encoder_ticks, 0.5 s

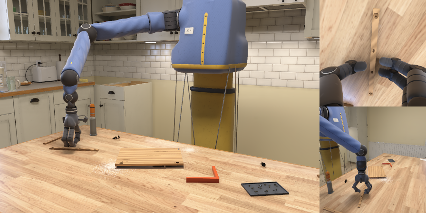R joints 80 40 -118 75 -55 1 102, 821 -404 28, 0 0 -100, 91 42 0, 28, tips 0 -26 159, 15 25 160, -15 25 160. Torso joints 882. Base. Camera 1829 785 523, -83 -53 -19, -54 84 0
2963,2505,704,2899,1419,2060,3204,28,0,-26,159,15,25,160,-15,25,160,882,0,0,2048

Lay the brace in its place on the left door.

2943,2496,707,2877,1434,2057,3195,27,0,-26,159,15,25,160,-15,24,160,882,0,0,2048
